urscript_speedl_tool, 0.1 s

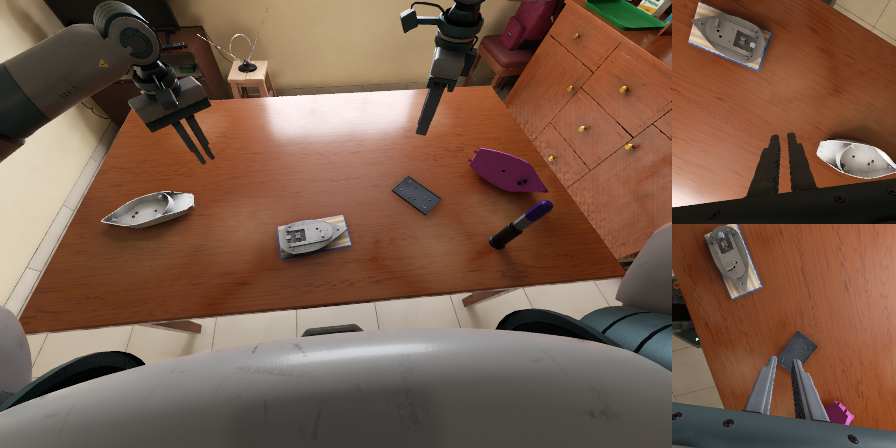R 205 369 483, 1 100 0, 30 0 95, 23. L -330 439 454, 0 100 0, -74 0 -67, 13. Base. Camera 686, 0 86 50, 100 0 0

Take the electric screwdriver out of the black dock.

speedl(in_tool([0.000, 0.000, 0.000, 0.00, 0.00, 0.00]), a=5) # right
rq_move(209) # right
speedl(in_tool([0.000, 0.000, 0.000, 0.00, 0.00, 0.00]), a=5) # left
rq_move(230) # left
set_base([0.000, -0.284, 0.01])
